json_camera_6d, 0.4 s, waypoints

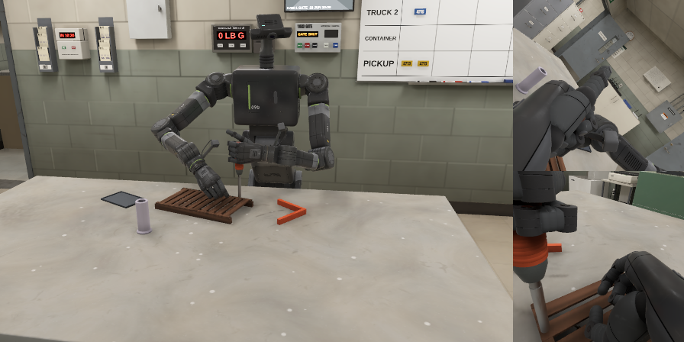R -101 92 1551, 58 79 21, 22 9 -97, 6, tips 17 32 107, 18 63 108, 7 43 74, -10 41 66, -21 39 60. L -109 -101 1583, -82 -25 52, 56 -15 81, 0, tips 67 -94 80, 22 -38 69, 5 -32 58, -11 -30 58, -28 -40 71. Base. Camera 618, -1 -95 -31
{"right": {"position": [-0.101, 0.092, 1.551], "rotation": [0.784, -0.611, 0.115, 0.216, 0.095, -0.972], "gripper": 0.006, "thumb": [0.017, 0.032, 0.107], "index": [0.018, 0.063, 0.108], "middle": [0.007, 0.043, 0.074], "ring": [-0.010, 0.041, 0.066], "little": [-0.021, 0.039, 0.060]}, "left": {"position": [-0.109, -0.101, 1.583], "rotation": [0.126, -0.956, -0.265, 0.559, -0.152, 0.815], "gripper": 0.000, "thumb": [0.067, -0.094, 0.080], "index": [0.022, -0.038, 0.069], "middle": [0.005, -0.032, 0.058], "ring": [-0.011, -0.030, 0.058], "little": [-0.028, -0.040, 0.071]}, "base": [0.000, 0.000, 0.000]}

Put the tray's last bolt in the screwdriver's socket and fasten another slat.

{"right": {"position": [-0.101, 0.093, 1.551], "rotation": [0.784, -0.610, 0.115, 0.216, 0.095, -0.972], "gripper": 0.006, "thumb": [0.017, 0.032, 0.107], "index": [0.018, 0.062, 0.108], "middle": [0.007, 0.044, 0.074], "ring": [-0.010, 0.041, 0.066], "little": [-0.021, 0.040, 0.059]}, "left": {"position": [-0.108, -0.096, 1.584], "rotation": [0.126, -0.954, -0.270, 0.559, -0.157, 0.814], "gripper": 0.000, "thumb": [0.065, -0.095, 0.080], "index": [0.022, -0.040, 0.064], "middle": [0.005, -0.036, 0.056], "ring": [-0.011, -0.032, 0.054], "little": [-0.028, -0.041, 0.069]}, "base": [0.000, 0.000, 0.000]}
